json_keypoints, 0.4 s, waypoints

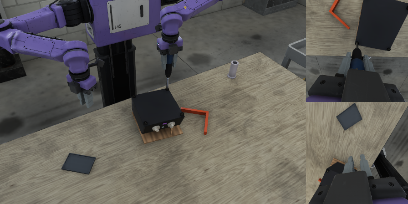R 431 -322 233, 0 1 -100, -86 -52 -1, 20. L 390 56 253, 0 0 -100, -15 -99 0, 34. Base. Camera 1193 -460 919, -64 35 -68, 48 88 1
{"right": {"points": [431.0, -323.5, 352.8, 448.2, -312.1, 232.9, 414.0, -332.7, 232.7]}, "left": {"points": [390.3, 55.5, 373.1, 386.3, 29.2, 253.1, 394.6, 82.5, 253.2]}, "base": [0.0, 0.0, 0.000]}

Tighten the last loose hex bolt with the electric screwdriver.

{"right": {"points": [431.9, -323.4, 352.1, 448.9, -312.0, 232.2, 414.7, -332.6, 232.1]}, "left": {"points": [390.9, 55.7, 367.0, 389.1, 45.9, 247.1, 392.2, 65.6, 247.0]}}
